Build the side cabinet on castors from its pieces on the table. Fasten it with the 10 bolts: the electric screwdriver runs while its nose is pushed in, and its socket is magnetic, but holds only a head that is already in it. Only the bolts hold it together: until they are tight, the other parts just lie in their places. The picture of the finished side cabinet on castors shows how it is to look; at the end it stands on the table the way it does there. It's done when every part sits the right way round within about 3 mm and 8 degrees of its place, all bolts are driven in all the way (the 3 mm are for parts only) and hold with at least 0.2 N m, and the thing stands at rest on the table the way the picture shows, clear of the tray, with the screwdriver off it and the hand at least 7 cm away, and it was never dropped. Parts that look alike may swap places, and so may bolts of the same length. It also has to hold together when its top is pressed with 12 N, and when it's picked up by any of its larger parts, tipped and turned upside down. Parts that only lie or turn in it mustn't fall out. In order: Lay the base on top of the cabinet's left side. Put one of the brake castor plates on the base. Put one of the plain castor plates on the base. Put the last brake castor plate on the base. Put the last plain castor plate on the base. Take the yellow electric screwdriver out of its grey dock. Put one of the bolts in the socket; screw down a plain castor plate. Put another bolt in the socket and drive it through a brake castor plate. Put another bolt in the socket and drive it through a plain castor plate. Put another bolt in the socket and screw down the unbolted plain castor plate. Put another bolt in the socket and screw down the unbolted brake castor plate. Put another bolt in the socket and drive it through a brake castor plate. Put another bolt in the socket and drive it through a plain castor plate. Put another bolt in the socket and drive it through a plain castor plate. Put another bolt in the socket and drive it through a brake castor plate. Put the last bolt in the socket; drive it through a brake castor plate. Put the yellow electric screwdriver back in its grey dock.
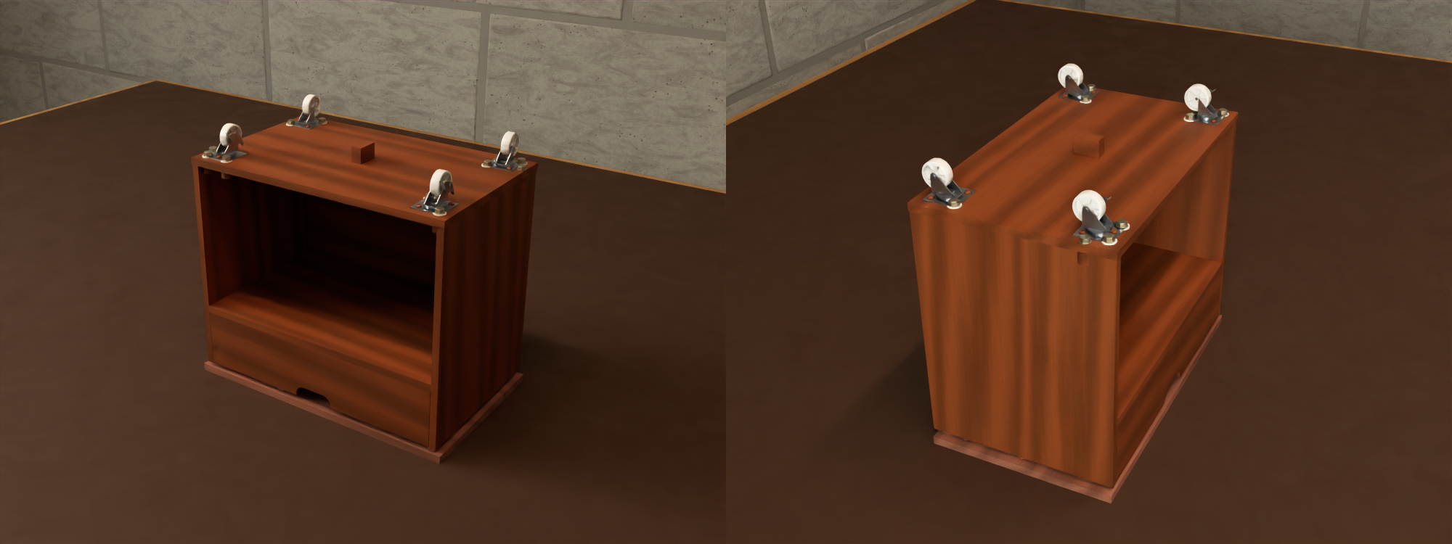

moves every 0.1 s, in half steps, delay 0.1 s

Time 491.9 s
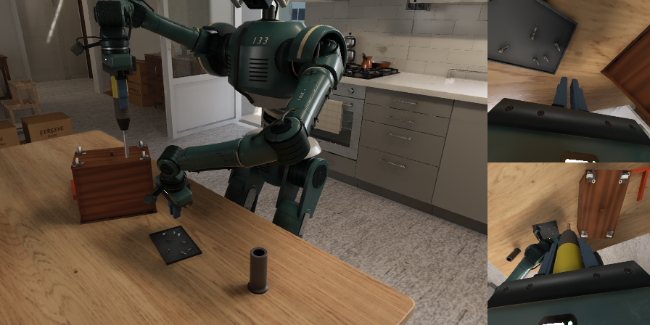C523 R421560479500600500446500584037e410502553 L449641476491594534437469571008e522567435

L482516416457538496500
L486512434468528496500
L491506457480518496500
L494502479490510499500
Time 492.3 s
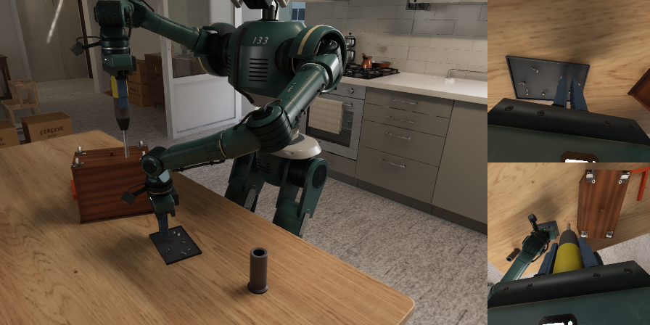C523 R421560479500600500446500584037e410502553 L444644458499600505459495591008e513562438

hold
hold
hold
hold
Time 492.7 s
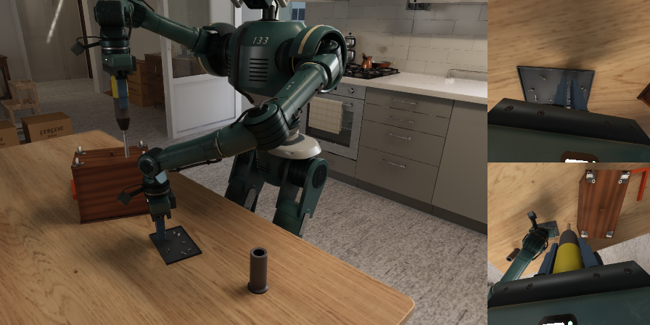C523 R421560479500600500446500584037e410502553 L444644455500600501464499593008e511561438

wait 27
L502500501
L509504503
L513510506
L509512505
L502512501
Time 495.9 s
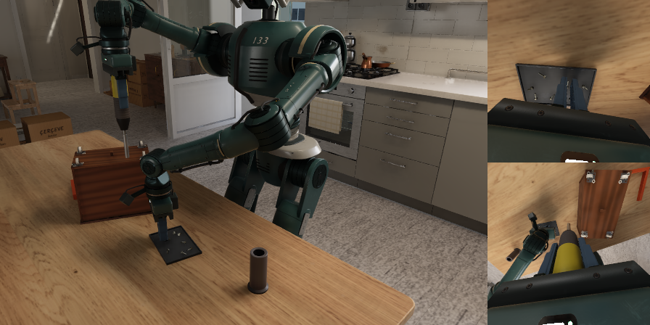C523 R421560479500600500446500584037e410502553 L445646456500600501463499593008e512562438

L500510500
L499508502
L501506503
L502504501
